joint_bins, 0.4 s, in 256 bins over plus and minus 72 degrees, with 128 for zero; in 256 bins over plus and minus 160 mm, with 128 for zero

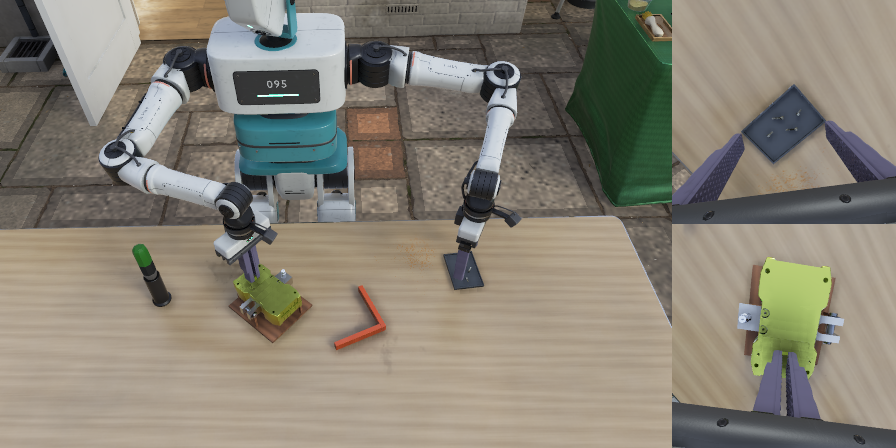R joints 79 23 -84 90 -100 92 19, 474 -72 96, 0 0 -100, 75 -66 -1, 7. L joints 78 80 -91 99 -94 77 -97, 405 464 57, 0 0 -100, 89 -45 0, 110. Torso joints 336. Base. Camera 1278 155 1173, -67 -2 -75, 1 100 -3

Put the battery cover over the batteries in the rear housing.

128 128 128 128 128 128 128 39 128 128 128 128 128 128 128 220 128 128 128 128
